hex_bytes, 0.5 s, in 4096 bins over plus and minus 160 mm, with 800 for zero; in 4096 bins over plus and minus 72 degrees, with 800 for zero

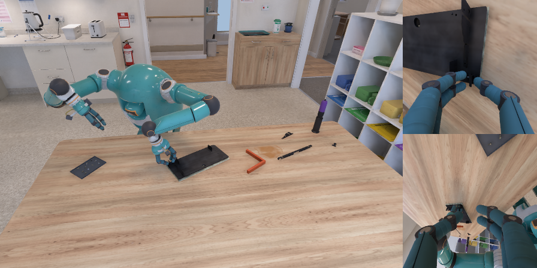R -469 582 955, 54 84 5, -35 18 92, 24, tips 0 -21 145, 12 20 147, -12 20 147. L -164 784 944, 28 94 20, -78 34 -53, 13, tips 0 15 146, 12 -14 147, -12 -14 147. Base. Camera 1586, 0 55 84, 100 0 0

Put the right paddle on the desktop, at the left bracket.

800800800800800800CF4800800800800800800800800800804807823800800800F3C8007B47FF80084E80180084E801800800800
